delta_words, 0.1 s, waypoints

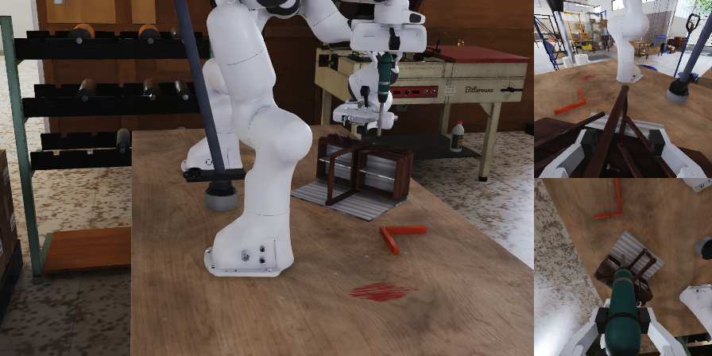R 333 223 1551, 0 100 0, -100 0 4, 30. L 306 452 1767, -46 14 -88, -89 -1 46, 56. Camera 674, 1 34 94, 100 -3 0

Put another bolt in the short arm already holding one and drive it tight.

R right 2 near 8 tipaway 0 close 30 L up 1 tipaway 0
